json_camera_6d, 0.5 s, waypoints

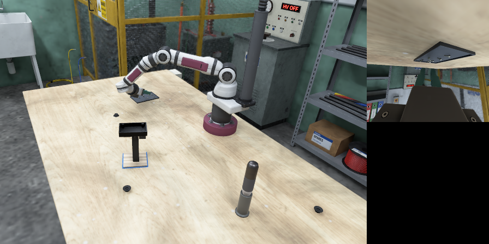R -212 -174 1628, 39 2 92, -86 -35 37, 14. Camera 728, 6 -86 -50
{"arm": {"position": [-0.212, -0.174, 1.628], "rotation": [-0.327, 0.937, 0.120, -0.862, -0.348, 0.368], "gripper": 0.014}}

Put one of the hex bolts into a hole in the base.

{"arm": {"position": [-0.214, -0.157, 1.635], "rotation": [-0.235, 0.966, 0.112, -0.897, -0.260, 0.357], "gripper": 0.014}}
